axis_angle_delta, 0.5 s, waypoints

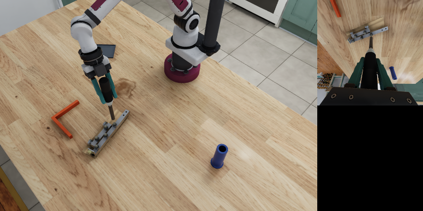R 439 51 219, 7 39 -92, -99 17 0, 34. Camera 710 585 940, -41 -43 -80, -72 69 0

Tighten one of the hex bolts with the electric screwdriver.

position: 0.1 0.1 -1.6; rotation: 0.27 -0.68 -0.68 0.1; gripper: 2.0
